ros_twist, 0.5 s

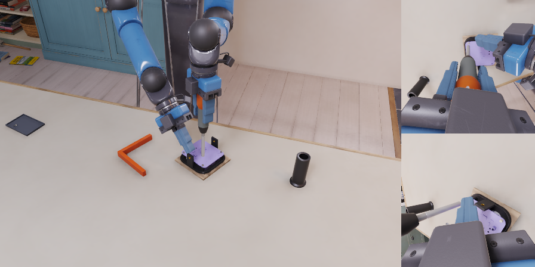R 518 249 91, 36 60 -72, 11 -79 -61, 0. L 509 289 216, 6 1 -100, -66 -75 -5, 37. Base. Camera 1296 536 807, -74 -24 -62, -31 95 0

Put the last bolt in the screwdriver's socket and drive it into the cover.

right_twist: {linear: {x: 0.053, y: -0.126, z: 0.098}, angular: {x: -0.32, y: -0.05, z: 0.16}}
right_gripper: {position: 0.000}
left_twist: {linear: {x: -0.002, y: 0.000, z: 0.007}, angular: {x: 0.00, y: -0.03, z: 0.00}}
left_gripper: {position: 0.027}
cmd_vel: {linear: {x: 0.000, y: 0.000}, angular: {z: 0.000}}
